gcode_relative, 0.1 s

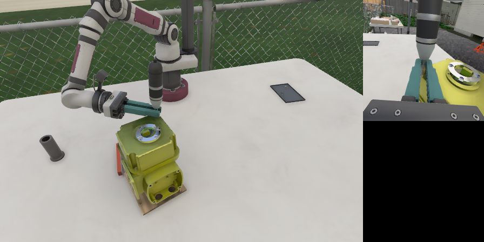R 404 -106 207, 36 92 -15, 93 -36 3, 9. Camera 866 -125 561, -74 15 -65, 22 97 -4

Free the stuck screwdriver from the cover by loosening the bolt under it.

G91 G1 X0.0 Y0.5 Z-0.4 A-0.2 B-0.5 C-1.5 S22.5
